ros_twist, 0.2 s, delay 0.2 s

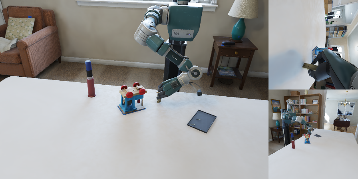R 502 -89 41, -39 -59 -71, 83 -55 0, 7, tips 16 31 124, 16 61 126, 6 45 63, -10 43 56, -22 42 51. Base. Camera 1489 -93 662, -85 -12 -51, -15 99 1

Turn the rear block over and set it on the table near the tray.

twist: {linear: {x: 0.025, y: 0.014, z: 0.046}, angular: {x: 0.37, y: -0.26, z: -0.18}}
gripper: {position: 0.000}
thumb: {thumb_x: 0.000, thumb_y: 0.000, thumb_z: 0.000}
index: {index_x: 0.000, index_y: 0.000, index_z: 0.000}
middle: {middle_x: 0.000, middle_y: 0.000, middle_z: 0.000}
ring: {ring_x: 0.000, ring_y: 0.000, ring_z: 0.000}
little: {little_x: 0.000, little_y: 0.000, little_z: 0.000}
cmd_vel: {linear: {x: 0.000, y: 0.000}, angular: {z: 0.00}}
